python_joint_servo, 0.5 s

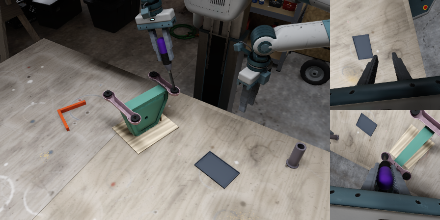R joints 97 28 -91 123 -85 72 -98, 468 0 344, 0 29 -96, 23 -93 -28, 33. L joints 103 64 -114 131 -93 77 -37, 449 324 249, -1 0 -100, -98 22 0, 40. Torso joints 793. Base. Camera 1258 484 976, -61 -37 -70, -53 85 0
right.servo_j([1.699, 0.492, -1.588, 2.151, -1.482, 1.254, -1.710])
right.gripper.move(0.033)
left.servo_j([1.802, 1.115, -1.984, 2.283, -1.630, 1.349, -0.640])
left.gripper.move(0.040)
torso.move(0.793)
base.move(0.000, 0.000, 0.000)

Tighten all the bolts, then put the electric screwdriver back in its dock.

right.servo_j([1.630, 0.598, -1.573, 2.201, -1.526, 1.167, -1.764])
right.gripper.move(0.023)
left.servo_j([1.788, 1.112, -1.991, 2.281, -1.648, 1.338, -0.637])
torso.move(0.801)
